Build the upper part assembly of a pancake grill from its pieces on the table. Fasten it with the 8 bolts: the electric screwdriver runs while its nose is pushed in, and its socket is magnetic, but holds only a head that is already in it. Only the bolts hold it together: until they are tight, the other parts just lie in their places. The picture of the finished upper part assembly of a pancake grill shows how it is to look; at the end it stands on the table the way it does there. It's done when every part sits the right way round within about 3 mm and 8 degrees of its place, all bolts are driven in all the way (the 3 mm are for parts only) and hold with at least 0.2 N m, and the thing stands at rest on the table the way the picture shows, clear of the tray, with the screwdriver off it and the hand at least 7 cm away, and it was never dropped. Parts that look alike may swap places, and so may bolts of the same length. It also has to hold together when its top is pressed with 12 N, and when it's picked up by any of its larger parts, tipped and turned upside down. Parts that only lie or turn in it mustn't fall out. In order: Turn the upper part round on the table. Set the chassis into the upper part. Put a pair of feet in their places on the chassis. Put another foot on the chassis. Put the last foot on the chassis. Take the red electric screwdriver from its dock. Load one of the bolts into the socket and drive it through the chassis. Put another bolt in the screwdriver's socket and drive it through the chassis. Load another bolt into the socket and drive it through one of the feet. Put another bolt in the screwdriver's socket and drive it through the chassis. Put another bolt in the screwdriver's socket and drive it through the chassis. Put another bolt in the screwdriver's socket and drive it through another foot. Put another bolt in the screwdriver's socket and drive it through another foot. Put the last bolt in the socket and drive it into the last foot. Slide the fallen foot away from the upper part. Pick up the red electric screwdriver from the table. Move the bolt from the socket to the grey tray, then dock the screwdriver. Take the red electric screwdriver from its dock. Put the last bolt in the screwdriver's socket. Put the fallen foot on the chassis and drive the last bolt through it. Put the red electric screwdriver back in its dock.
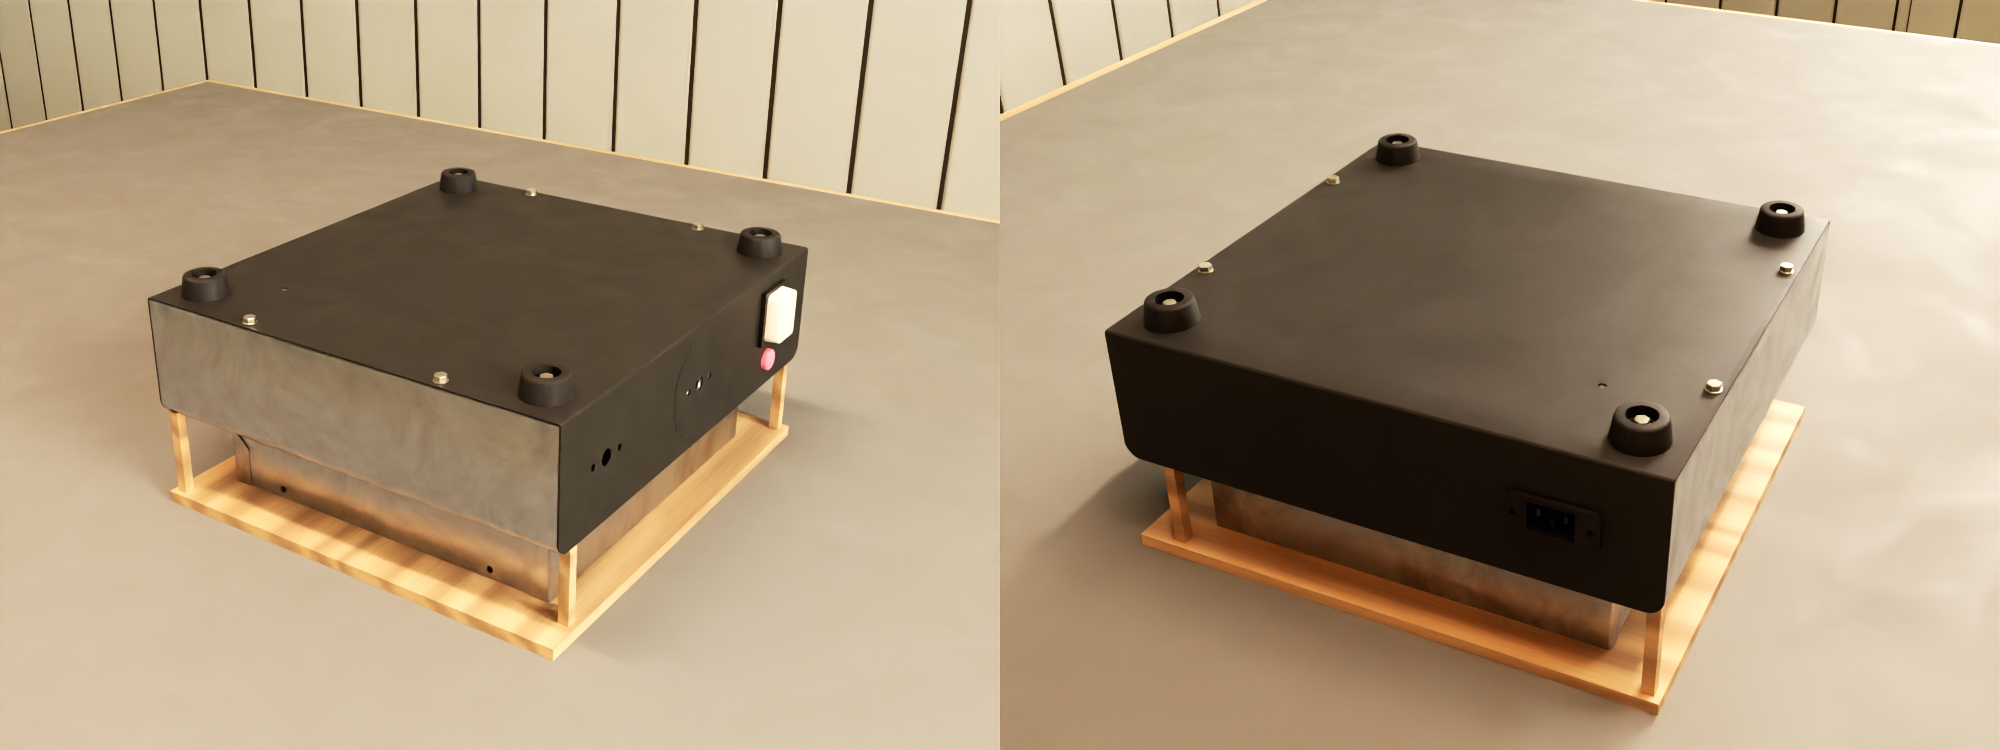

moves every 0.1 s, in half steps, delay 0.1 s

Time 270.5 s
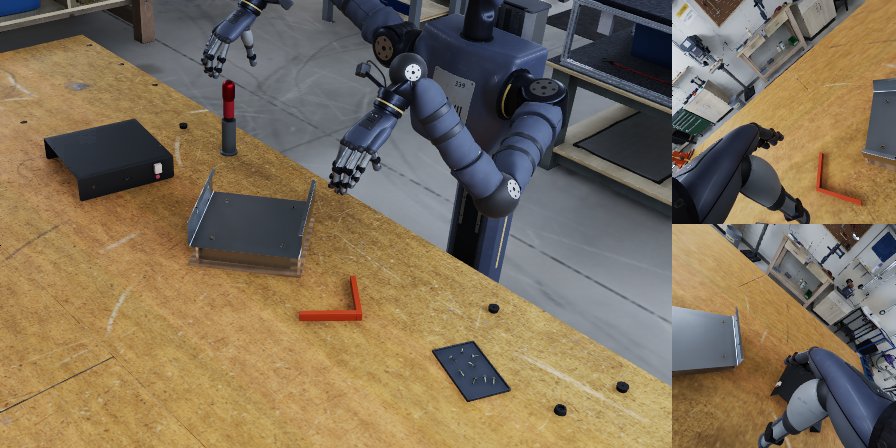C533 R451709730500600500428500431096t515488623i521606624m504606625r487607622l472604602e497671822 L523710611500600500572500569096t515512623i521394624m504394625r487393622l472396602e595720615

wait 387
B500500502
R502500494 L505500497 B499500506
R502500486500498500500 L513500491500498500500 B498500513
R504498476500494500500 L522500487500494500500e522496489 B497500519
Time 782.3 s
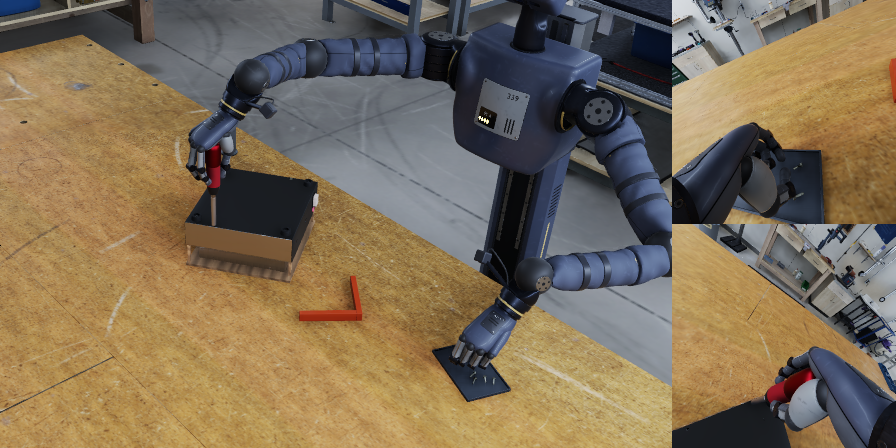C533 R450729634502600502417503444021t515526624i524562625m506563625r490543556l478542551e495697722 L580785566479596518563500577002t517466606i518440608m506457574r490460566l479461560e682740602

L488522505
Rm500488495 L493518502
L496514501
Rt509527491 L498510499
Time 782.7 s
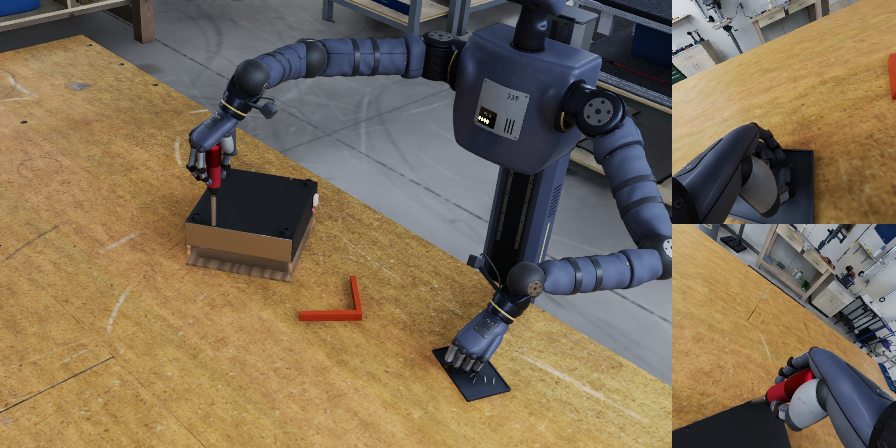C533 R450729634502600502417503444021t510526623i524561625m506564625r490543556l478542551e495697722 L578789567479596518563500577002t517466606i518440608m506457574r490460566l479461560e680743602

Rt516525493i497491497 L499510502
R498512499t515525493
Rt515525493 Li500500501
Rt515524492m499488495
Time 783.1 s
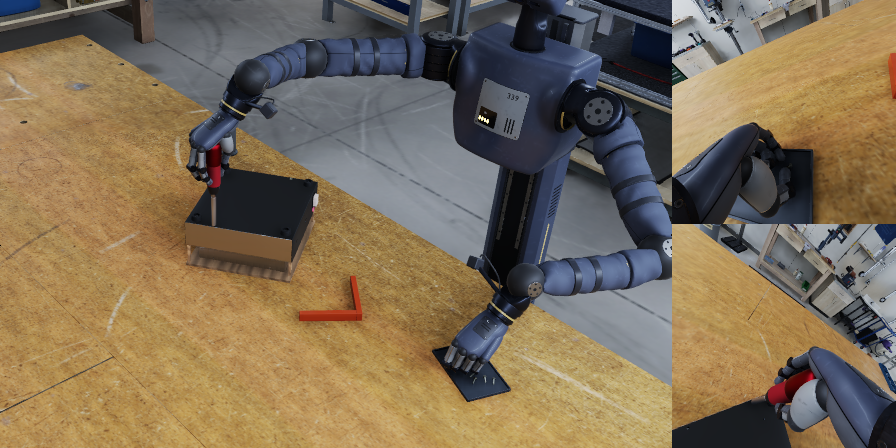C533 R450729635502600502417503444020t508527623i524561625m507564625r490543556l478542551e495697722 L577790567478596517563501578002t517466606i518440607m506457574r490460566l479461560e680743603

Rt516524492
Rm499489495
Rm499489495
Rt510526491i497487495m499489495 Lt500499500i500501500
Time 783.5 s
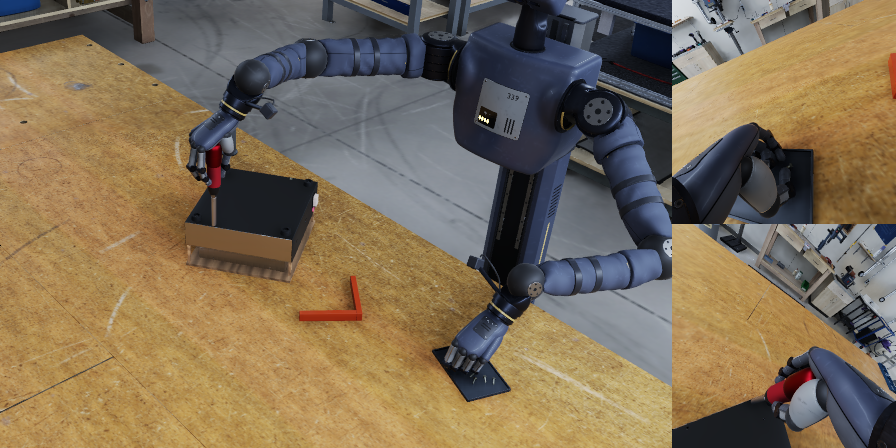C533 R450730635502600502417503444021t513527624i524563625m506563625r490543556l478542551e495697722 L577790567478596517563501578002t517466606i518440608m506457574r490460566l479461560e680743603

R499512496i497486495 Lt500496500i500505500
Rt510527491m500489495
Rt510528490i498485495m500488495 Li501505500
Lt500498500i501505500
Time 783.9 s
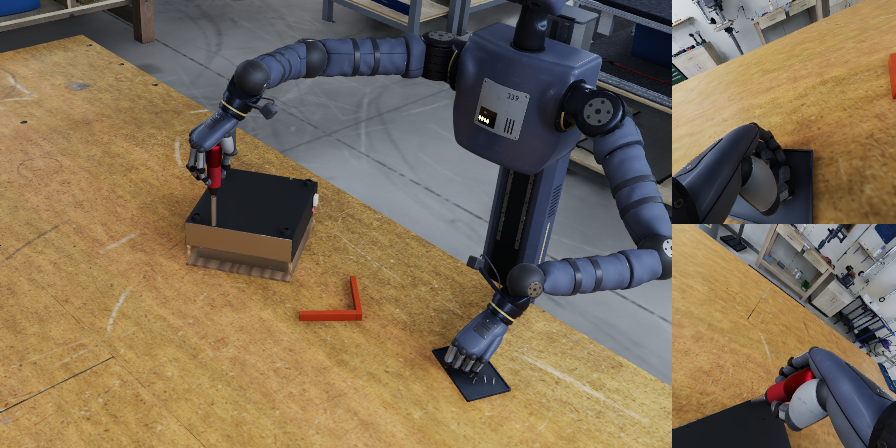C533 R450730635502600502417503444021t514527624i523563625m505563624r490543556l478542551e495697722 L577790567478596517563501578000t517463606i519444608m506457574r490460566l479461560e680743603

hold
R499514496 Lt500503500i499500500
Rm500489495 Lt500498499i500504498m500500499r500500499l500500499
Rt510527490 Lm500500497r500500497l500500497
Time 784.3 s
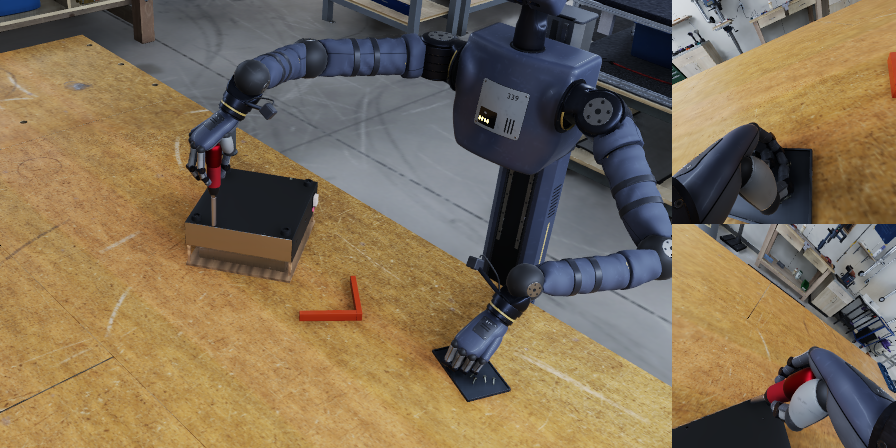C533 R450730635502600502417503444021t514527624i524563625m506562624r490543556l478542551e495697722 L577790567478596517563500578000t518462606i519448607m506457574r490460566l479461560e680743603

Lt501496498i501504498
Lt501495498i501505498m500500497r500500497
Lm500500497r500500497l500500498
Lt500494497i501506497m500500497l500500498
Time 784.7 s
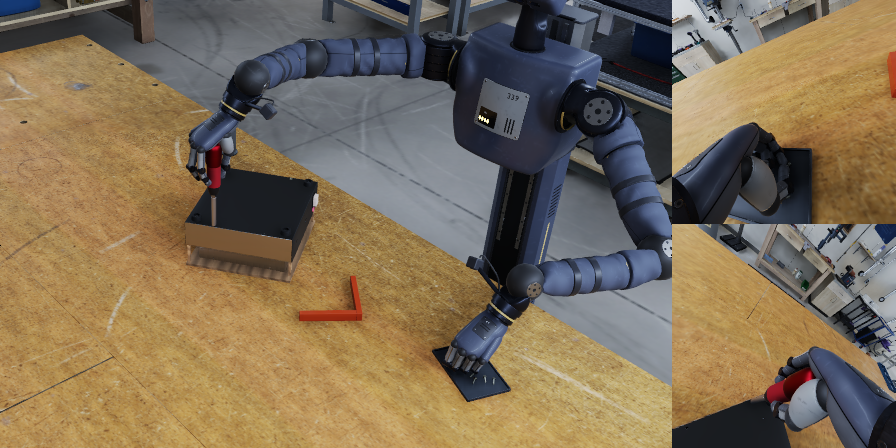C533 R450730635502600502417503445021t514527624i524563625m506562624r490543556l478542551e495697722 L577790567479596517563500578000t518462605i519449607m506457571r490460563l479461557e680743603

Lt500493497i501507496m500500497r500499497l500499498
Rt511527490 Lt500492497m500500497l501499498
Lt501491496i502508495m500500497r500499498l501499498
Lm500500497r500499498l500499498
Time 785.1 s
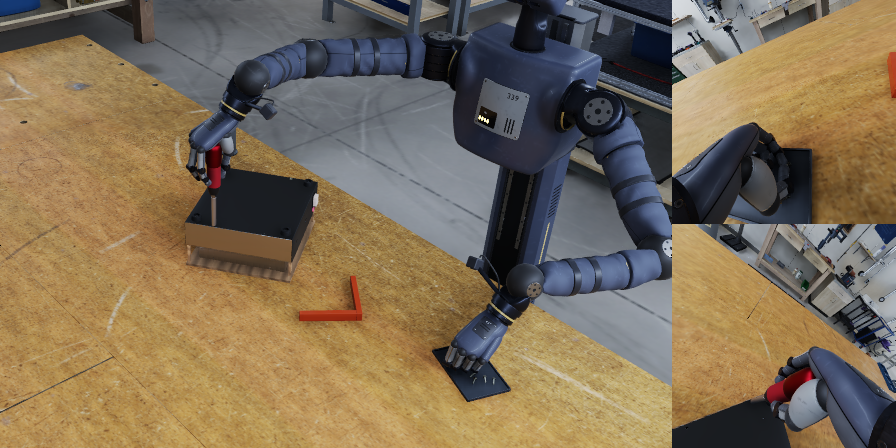C533 R450730635502600503417503444021t514527624i524563625m506562624r490543556l478542551e495697722 L577790567479596517563500578000t518462606i519449607m506457567r490459559l479460554e680743603

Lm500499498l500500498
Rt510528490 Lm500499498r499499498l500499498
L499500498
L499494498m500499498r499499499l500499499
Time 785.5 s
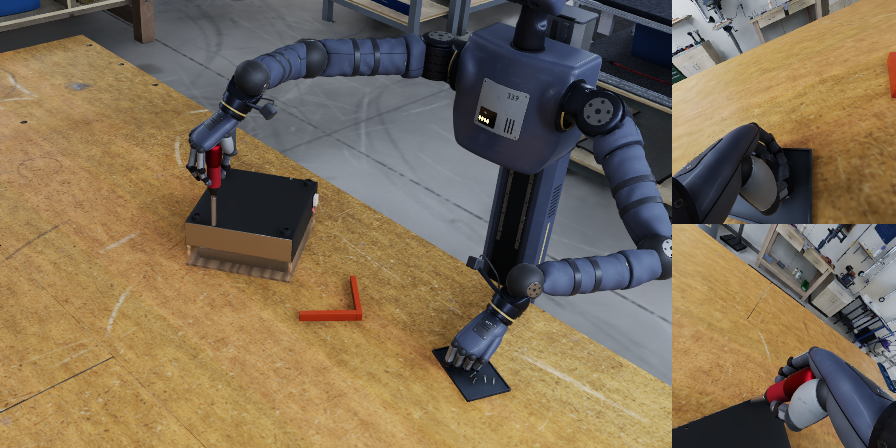C533 R450730635502600503417503444021t515527624i524563625m506562624r490543556l478542551e495697722 L577790567478596517563500577000t518461606i519449607m506456564r490458557l479459552e680743603

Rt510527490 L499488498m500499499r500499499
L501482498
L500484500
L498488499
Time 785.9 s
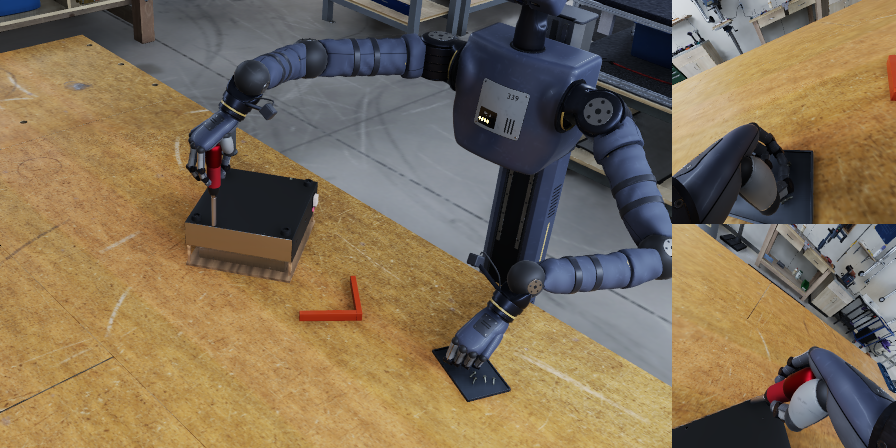C533 R450730635502600503417503444021t515527624i524563625m506562624r490543556l478542551e495697722 L578788567479596518563500578000t518461606i519449608m506455563r490457556l478458551e680742602

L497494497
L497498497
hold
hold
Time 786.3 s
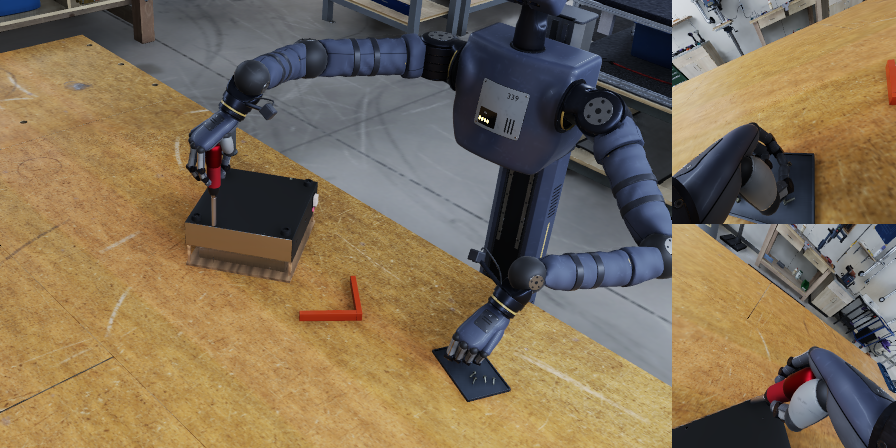C533 R450730635502600503417503444021t515527624i524563625m506562624r490543556l478542551e495697722 L578786567479596518563500577000t518461606i519449608m506455563r490457556l478458551e680742602

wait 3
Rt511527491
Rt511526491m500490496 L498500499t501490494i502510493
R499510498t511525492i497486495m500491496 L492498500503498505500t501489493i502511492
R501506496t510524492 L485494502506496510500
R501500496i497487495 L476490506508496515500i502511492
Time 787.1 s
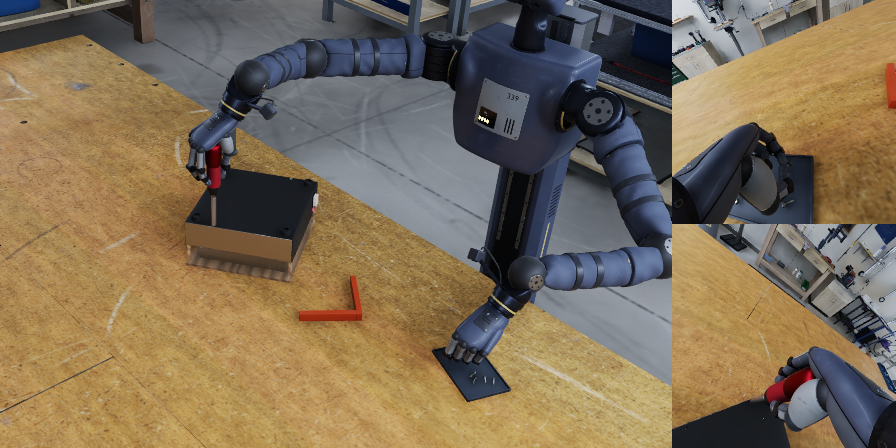C533 R450730635502600503417503444021t515526624i524563625m506562624r490543556l478542551e495697722 L576785567476595519562500578000t518461606i520449608m506455563r490457556l478458551e680742602

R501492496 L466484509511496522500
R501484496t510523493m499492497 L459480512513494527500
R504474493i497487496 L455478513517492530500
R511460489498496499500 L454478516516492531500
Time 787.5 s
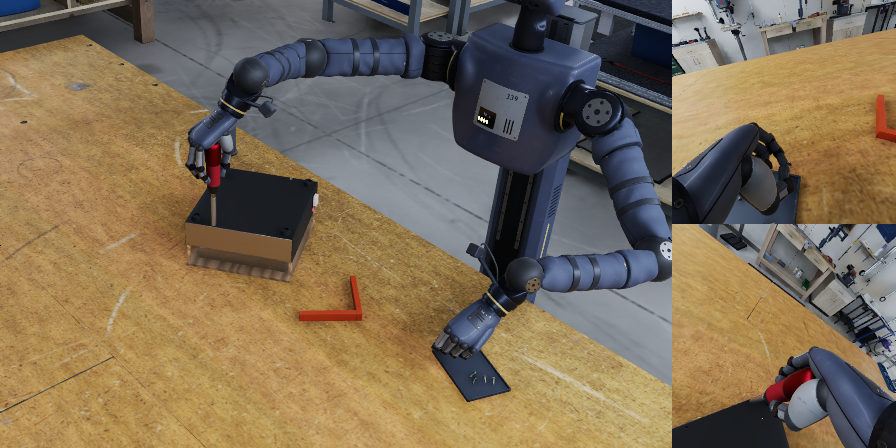C533 R449728635503600504417504444021t517526624i524563625m505562625r490543556l478542551e495697721 L568781570460588525559503581000t518461606i519449608m506455563r490457556l478458551e679745603

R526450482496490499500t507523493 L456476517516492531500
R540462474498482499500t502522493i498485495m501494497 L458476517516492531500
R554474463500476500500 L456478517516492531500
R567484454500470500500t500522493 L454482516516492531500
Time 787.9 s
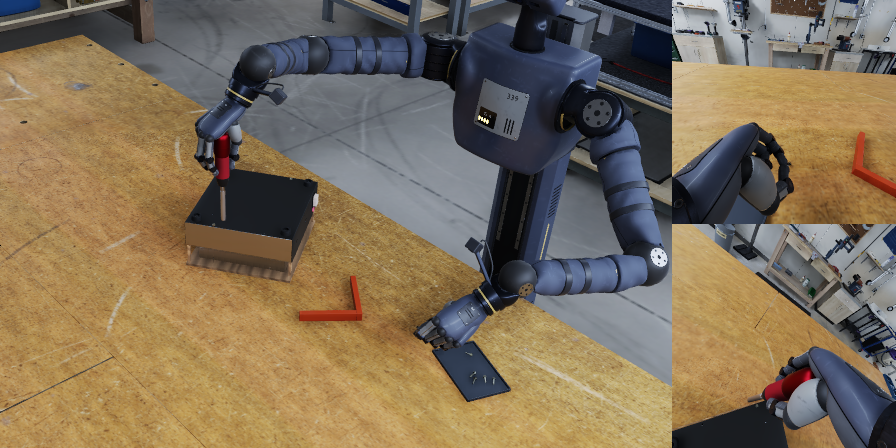C533 R456720630503600502423504437021t521527624i523565626m506561624r490543556l478542551e496694719 L558776574440573532553506585000t518461606i519449608m506455563r490457556l478458551e676750606

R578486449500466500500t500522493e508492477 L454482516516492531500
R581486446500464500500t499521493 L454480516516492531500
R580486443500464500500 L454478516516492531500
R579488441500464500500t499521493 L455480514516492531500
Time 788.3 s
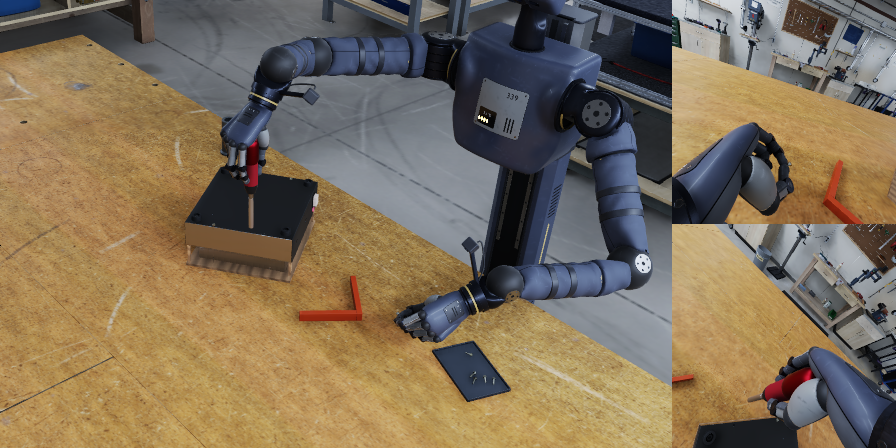C533 R472718619502600504441504419021t520527624i524564626m506561624r490543556l478542551e498692714 L547771577423553536546507588000t518461606i519449608m506455563r490457556l478458551e670756611

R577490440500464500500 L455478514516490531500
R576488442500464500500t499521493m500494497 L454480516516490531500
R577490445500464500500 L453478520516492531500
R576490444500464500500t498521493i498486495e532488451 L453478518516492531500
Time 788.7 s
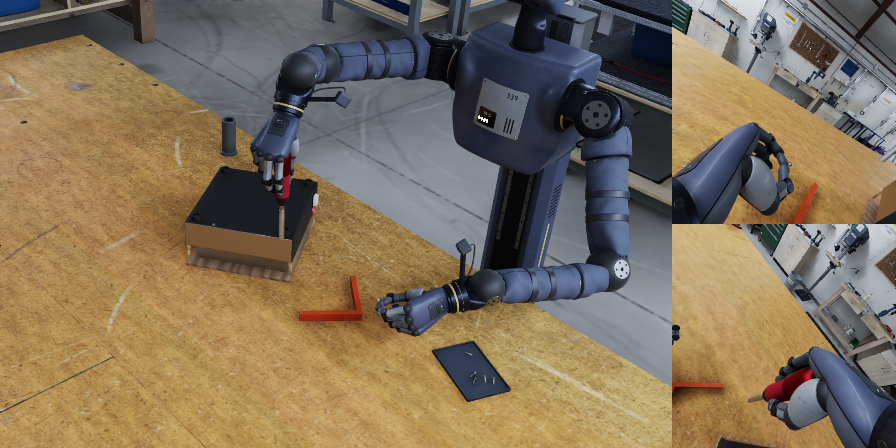C533 R489716606501600505465505407021t519526624i524564626m506561624r490543556l478542551e502692704 L536765580411529536539506592000t518461606i519449608m506455563r490457556l478458551e662763617

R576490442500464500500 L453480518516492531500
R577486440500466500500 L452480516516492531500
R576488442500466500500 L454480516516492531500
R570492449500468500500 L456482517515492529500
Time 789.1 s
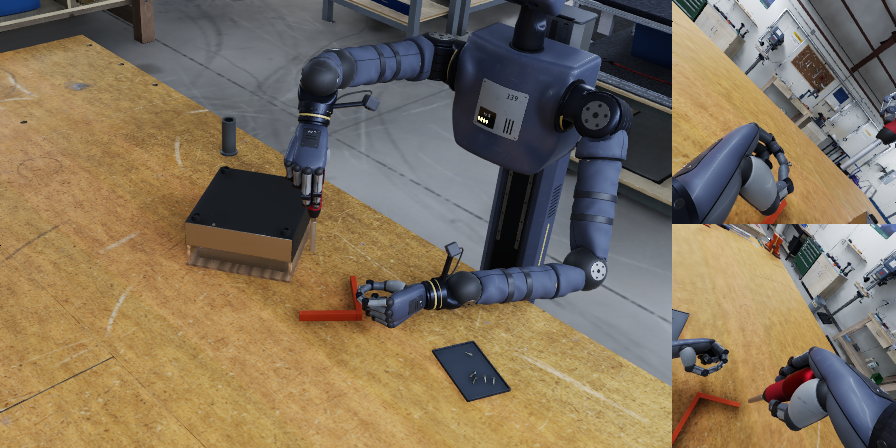C533 R505714593499600505490505401022t517526624i524564625m506562624r490543556l478542551e511690692 L525760584406503533533503594000t518461606i519449608m506455563r490457556l478458551e652768623

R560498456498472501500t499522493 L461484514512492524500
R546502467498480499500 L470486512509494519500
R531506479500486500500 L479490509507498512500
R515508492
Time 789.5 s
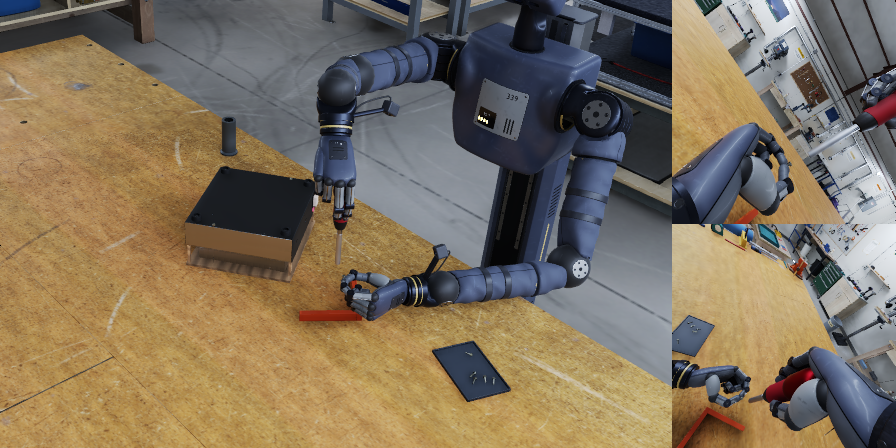C533 R516714585499600505509505401021t516526624i524564625m506562625r490543556l478542551e521689682 L518756586405485528528500596000t518461606i519449608m506455563r490457556l478458551e644768626

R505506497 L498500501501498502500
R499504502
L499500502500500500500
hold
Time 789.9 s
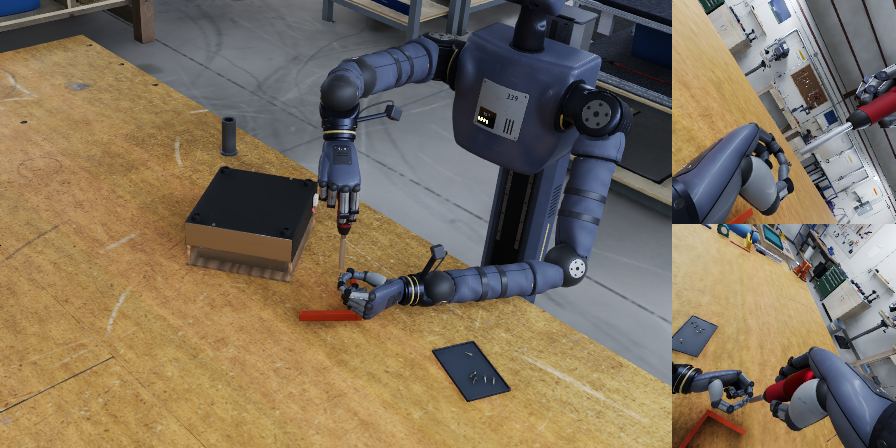C533 R518716584498600505511505401021t516526624i524564625m506562625r490543556l478542551e522690680 L517756586405483527527500596000t518461606i519449608m506455563r490457556l478458551e642768626

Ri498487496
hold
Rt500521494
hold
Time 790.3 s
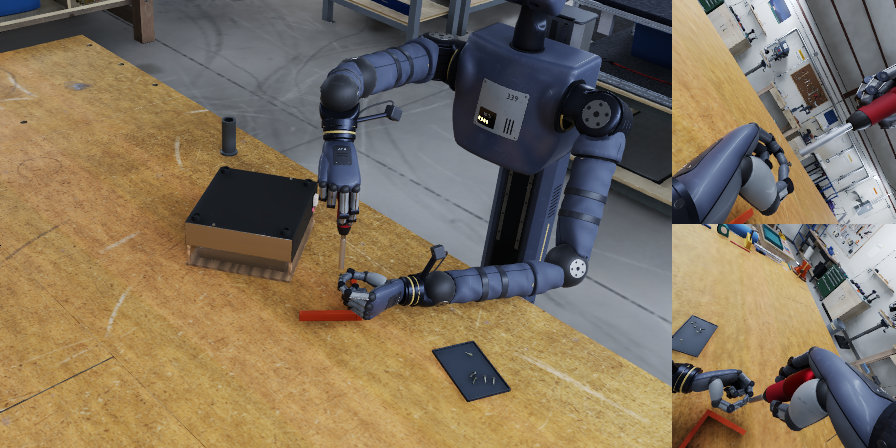C533 R518716584498600505511505401022t515526624i524564625m506562625r490543556l478542551e522690681 L517756586405483527528499596000t518461606i519449608m506455563r490457556l478458551e643768625

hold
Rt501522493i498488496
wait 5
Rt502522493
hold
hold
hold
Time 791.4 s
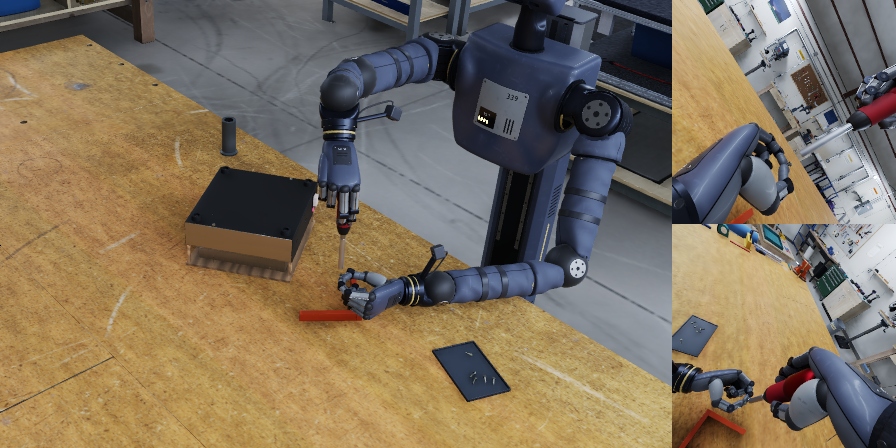C533 R518716584498600505511505401022t515526624i524563625m506562625r490543556l478542551e522690681 L517756586405483527528500596000t518461606i519449608m506455563r490457556l478458551e643768626

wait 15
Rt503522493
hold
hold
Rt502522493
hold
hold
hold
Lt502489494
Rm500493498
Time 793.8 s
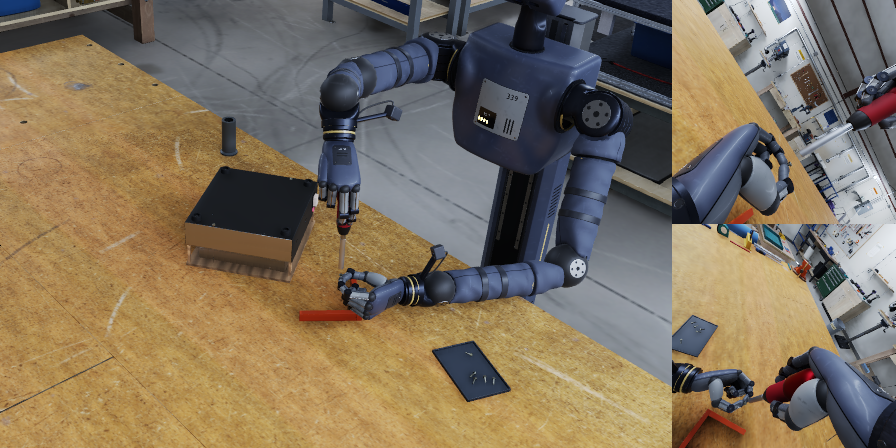C533 R518716584498600505511505401022t515526624i524563625m506562625r490543556l478542551e522690681 L517756586405483527528500596000t518461606i519449608m506455563r490457556l478458551e643768626

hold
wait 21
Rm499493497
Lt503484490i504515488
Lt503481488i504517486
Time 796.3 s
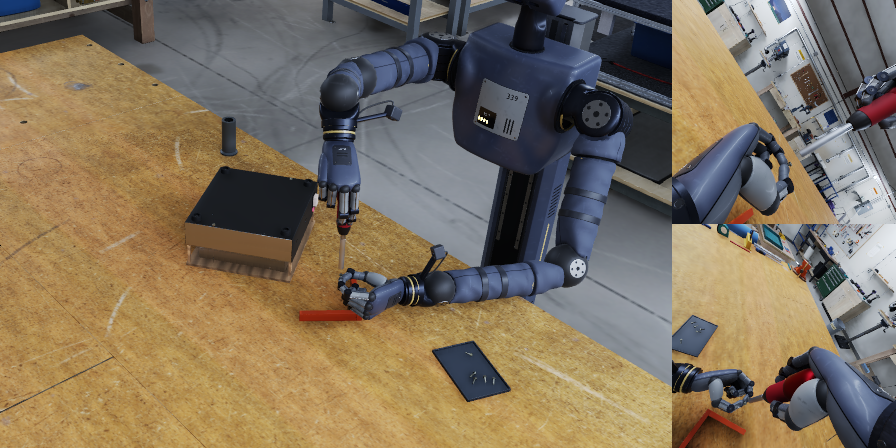C533 R518716584498600505511505401021t515526624i524563625m506562625r490543556l478542551e522690681 L517756586405483527528500596000t518461606i519449608m506455563r490457556l478458551e643768626

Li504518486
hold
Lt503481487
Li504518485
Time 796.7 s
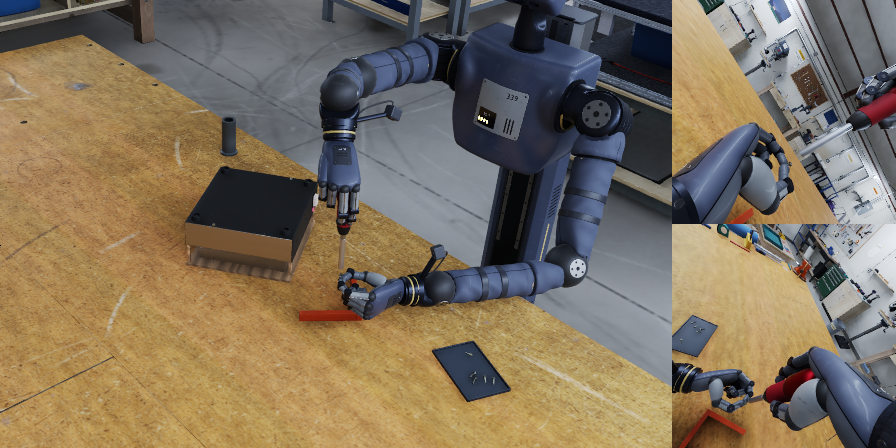C533 R518716584498600505511505401021t515526624i524563625m505562625r490543556l478542551e522690681 L517756586405483527528500596000t518461606i519449608m506455563r490457556l478458551e643768626

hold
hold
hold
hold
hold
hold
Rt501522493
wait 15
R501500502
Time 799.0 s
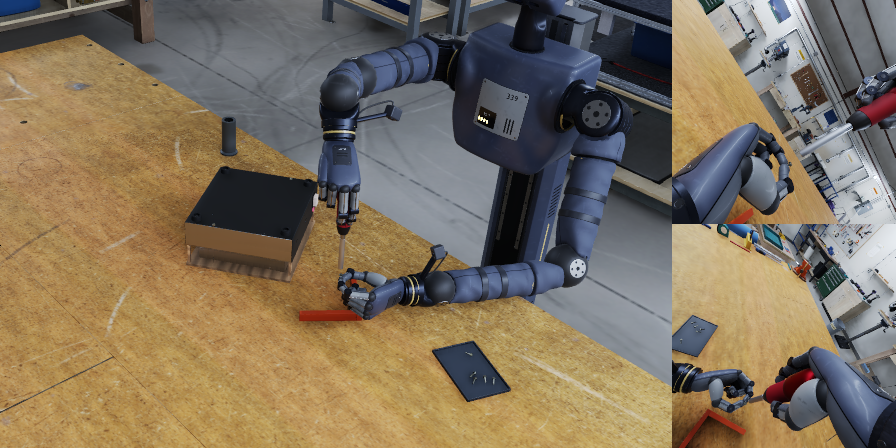C533 R518716584498600505511505401021t515526624i524563625m505562625r490543556l478542551e522690681 L517756586405483527528500596000t518461606i519449608m506455563r490457556l478458551e643768626

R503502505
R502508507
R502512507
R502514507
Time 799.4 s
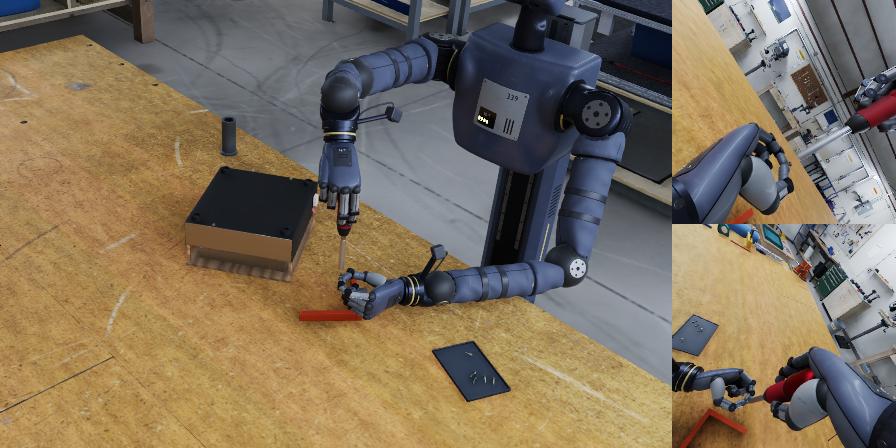C533 R518717585498600505511505401021t515526624i524563625m505562625r490543556l478542551e521691682 L517756586405483527528500596000t518461606i519449608m506455563r490457556l478458551e643768626

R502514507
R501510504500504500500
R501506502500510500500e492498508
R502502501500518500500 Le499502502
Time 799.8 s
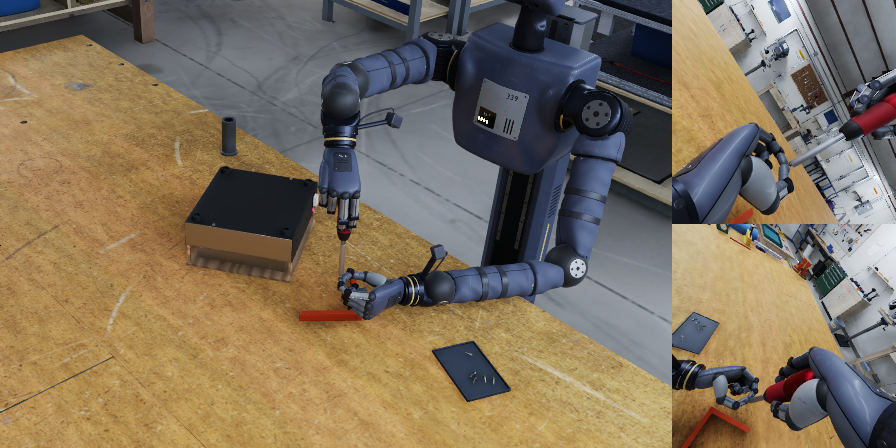C533 R518721586498600505509505401021t514526624i524563625m505562625r490543556l478542551e519693683 L517756586405483527528500596000t518461606i519449608m506455563r490457556l478458551e643768625

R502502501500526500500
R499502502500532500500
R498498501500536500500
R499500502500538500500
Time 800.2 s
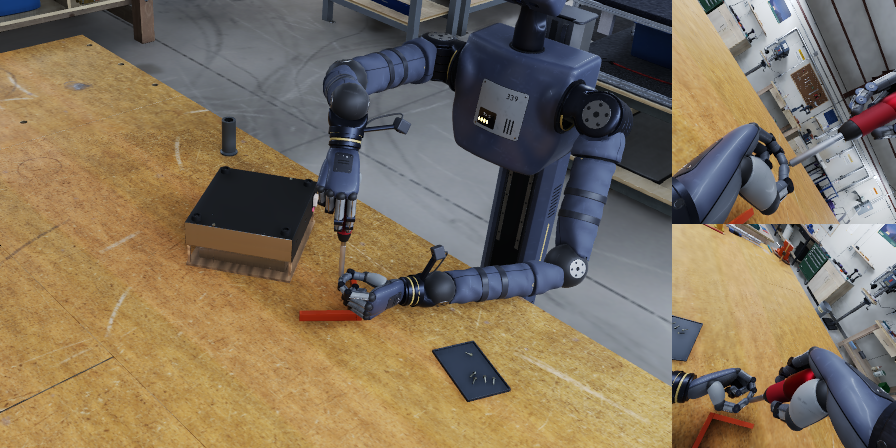C533 R518721586499600505488505401021t514526624i524563625m505562625r490543556l478542551e517693684 L517756586405483527528499596000t518461606i519449608m506455563r490457556l478458551e643768626

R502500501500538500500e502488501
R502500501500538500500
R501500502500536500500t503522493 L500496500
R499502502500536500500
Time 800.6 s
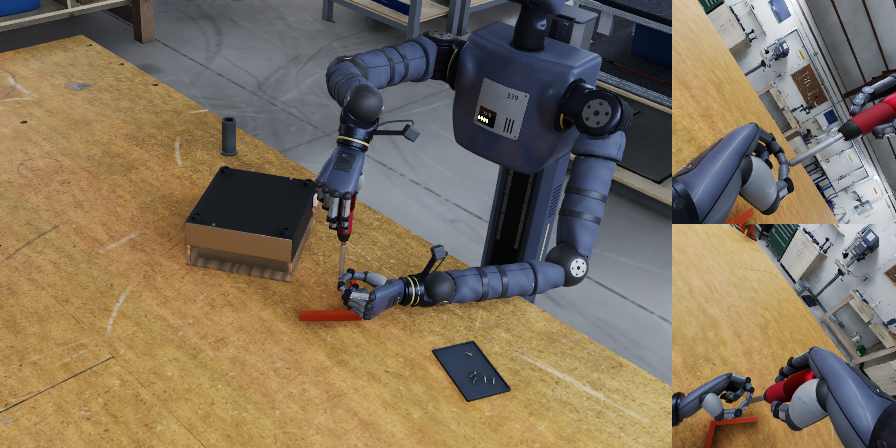C533 R518721586501600505461505408021t514526624i524563625m505562625r490543556l478542551e518691684 L517756586405483527528499596000t518461606i519449608m506455563r490457556l478458551e643767625

R499500502500538500500i498487495
R499500502502538501500
R501502502502538501500m501494498
R501502502500538500500
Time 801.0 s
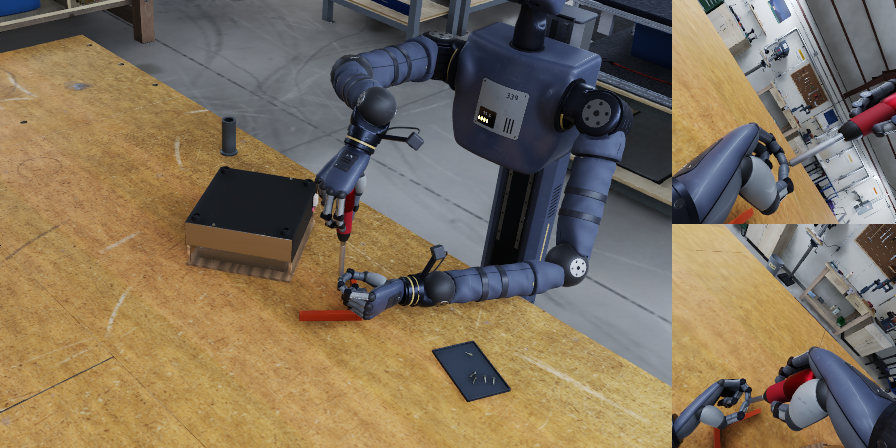C533 R518721586502600505437505422021t514526624i524563625m505562625r490543556l478542551e520689682 L517756586405483527528500596000t518461606i519449608m506455563r490457556l478458551e643767625

R501502502500538500500
R499502502500538500500e526484482
R500500500500536500500e530476483
R501500502500534500500
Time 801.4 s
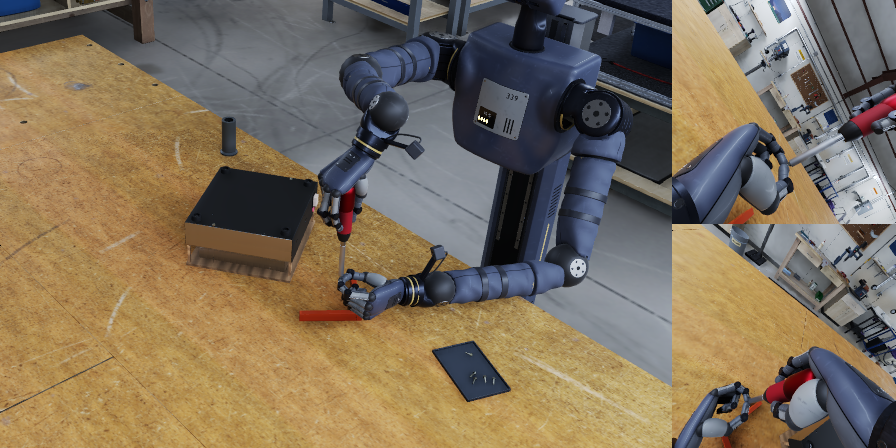C533 R518721586503600503418504443021t514526624i524563625m506563625r490543556l478542551e525687679 L517756586405483527528499596000t517461606i519449608m506455563r490457556l478458551e643767625

R501500502500530500500i498488496
R499502502500522500500
R502500501500514500500
hold
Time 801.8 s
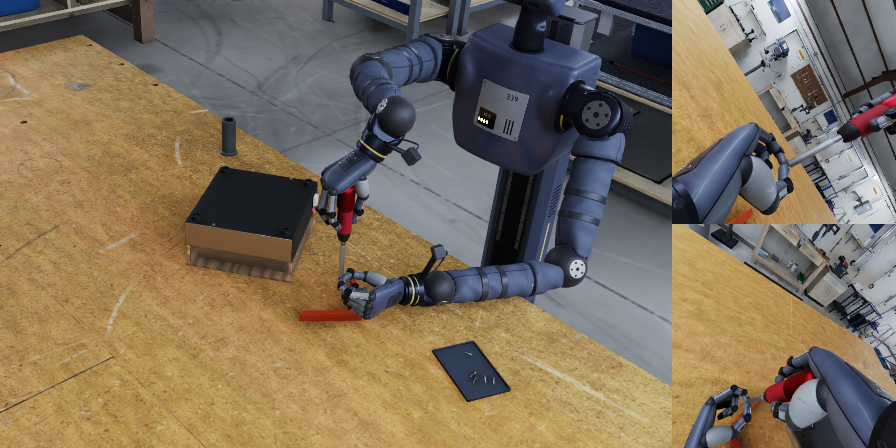C533 R518721587504600503408505460021t514526624i525563625m506563625r490543556l478542551e530685676 L517756586405483527528500596000t517461606i519449608m506455563r490457556l478458551e642768626

Rm499493497
Rt504522493
R499500502500500500500
hold
hold
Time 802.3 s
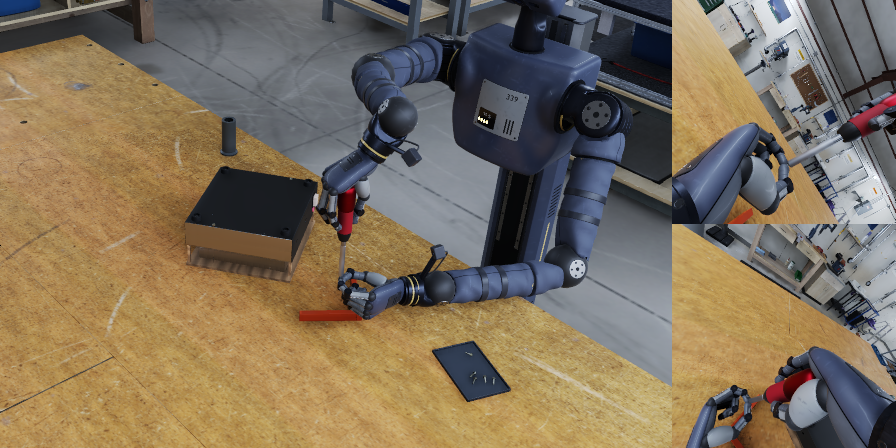C533 R518721587504600503408504462021t514526624i525563625m505562625r490543556l478542551e531685675 L517756586405483527528500596000t517461606i519449608m506455563r490457556l478458551e642768626

hold
R500498500
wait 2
Lt504481487
hold
Ri497487496
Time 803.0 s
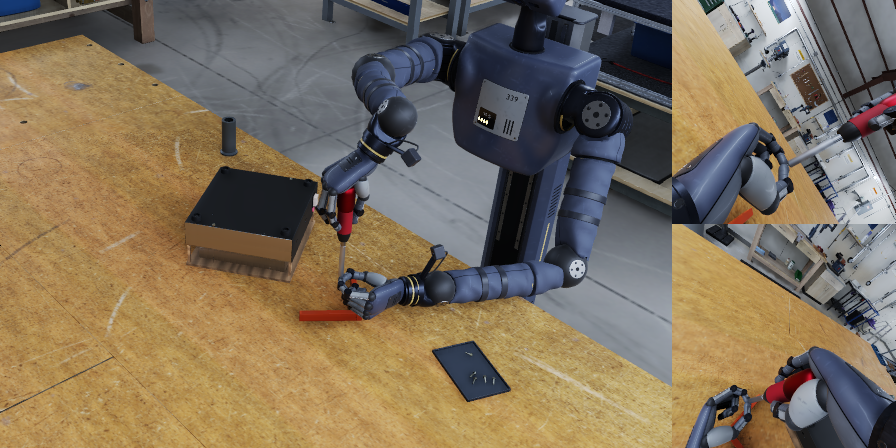C533 R518721587504600503408505462021t515526624i525563625m505562625r490543556l478542551e531685675 L517756586405483527528500596000t517461606i519449608m506455563r490457556l478458551e642768626

hold
Lt502488493i502512492
Lt500498499i500502499
Lt500501500i500499500
